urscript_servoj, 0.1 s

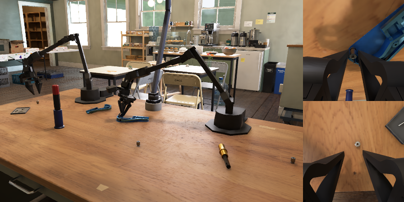R joints -51 11 107 10 73 36, 301 -712 69, 0 25 -97, 100 0 0, 37. L joints 75 38 73 -12 60 49, 235 -51 29, 22 -13 -97, 52 85 0, 18. Camera 1244 776 450, -81 -52 -26, -54 84 0
servoj([-0.8831, 0.1972, 1.8738, 0.1661, 1.2758, 0.6227]) # right
rq_move(113) # right
servoj([1.3123, 0.6552, 1.2687, -0.2063, 1.0441, 0.8523]) # left
rq_move(185) # left

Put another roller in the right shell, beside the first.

servoj([-0.8815, 0.1989, 1.8740, 0.1661, 1.2722, 0.6240]) # right
rq_move(102) # right
